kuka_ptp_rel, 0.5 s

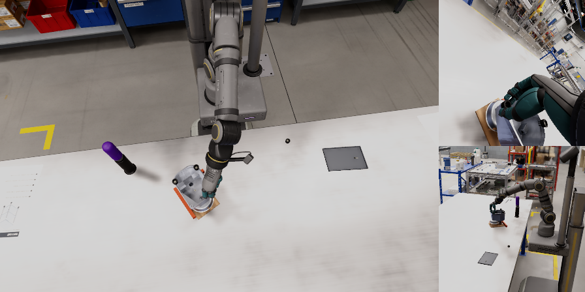R joints -23 12 -27 106 -26 34 53, 529 -62 141, 0 0 -100, 80 -59 0, 16, tips 13 21 105, 20 49 106, 6 50 106. Torso joints 430. Base. Camera 754 -33 870, -46 0 -89, 9 100 -4

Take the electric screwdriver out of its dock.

GRIP(30.1)
SET_thumb({thumb_x -0.2, thumb_y -2.3, thumb_z -0.9})
SET_index({index_x 0.0, index_y 9.3, index_z 0.0})
SET_middle({middle_x 0.0, middle_y 9.2, middle_z -0.9})
